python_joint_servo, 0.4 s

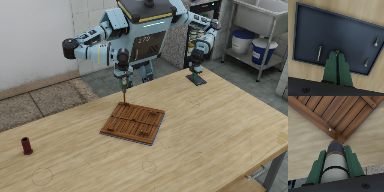R joints 68 80 -60 138 -104 87 56, 313 -336 166, 2 0 -100, 2 -100 0, 31. L joints 72 64 -91 127 -126 72 153, 307 280 15, 0 0 -100, 100 -9 0, 2. Torso joints 460. Base. Camera 1628 -1096 1143, -67 47 -57, 56 83 3
right.servo_j([1.189, 1.405, -1.052, 2.416, -1.816, 1.511, 0.973])
right.gripper.move(0.031)
left.servo_j([1.248, 1.123, -1.595, 2.218, -2.200, 1.265, 2.675])
left.gripper.move(0.002)
torso.move(0.460)
base.move(0.000, 0.000, 0.000)

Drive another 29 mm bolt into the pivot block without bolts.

right.servo_j([1.181, 1.404, -1.059, 2.410, -1.825, 1.505, 0.968])
right.gripper.move(0.001)
left.servo_j([1.248, 1.122, -1.595, 2.216, -2.199, 1.265, 2.675])
left.gripper.move(0.000)
